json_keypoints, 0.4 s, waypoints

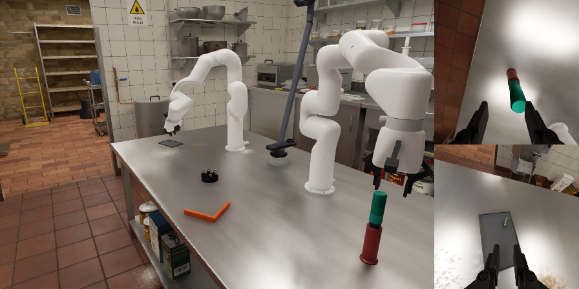R 368 -602 96, -15 -66 -74, -97 -6 24, 22. L 303 737 254, 0 0 -100, 34 -94 0, 56. Camera 1022 1076 584, -48 -82 -31, -86 51 -2
{"right": {"points": [385.0, -522.8, 184.3, 387.7, -600.9, 90.8, 347.4, -603.2, 100.8]}, "left": {"points": [303.2, 737.6, 373.9, 316.2, 701.4, 253.9, 290.1, 773.2, 253.8]}}

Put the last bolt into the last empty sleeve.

{"right": {"points": [373.4, -586.4, 159.9, 377.8, -670.4, 71.9, 336.8, -664.1, 73.5]}, "left": {"points": [303.3, 737.6, 373.9, 316.3, 701.4, 254.0, 290.2, 773.2, 253.9]}}
